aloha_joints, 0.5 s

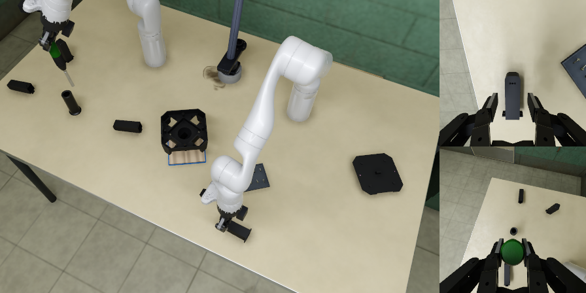R joints -10 6 -21 92 32 82 88, 438 -424 1148, 10 -48 -87, -97 -23 1, 31. L joints 1 47 -9 81 9 53 82, 612 278 834, 0 1 -100, -100 6 0, 50. Camera 1017 433 1987, -47 -22 -85, -43 90 1
[0.010, 0.821, -0.153, 1.414, 0.150, 0.917, 1.425, 0.59, -0.178, 0.113, -0.369, 1.614, 0.555, 1.433, 1.537, 0.36]

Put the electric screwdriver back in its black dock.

[0.011, 0.821, -0.153, 1.416, 0.150, 0.914, 1.423, 0.59, -0.241, 0.144, -0.310, 1.744, 0.604, 1.258, 1.488, 0.00]
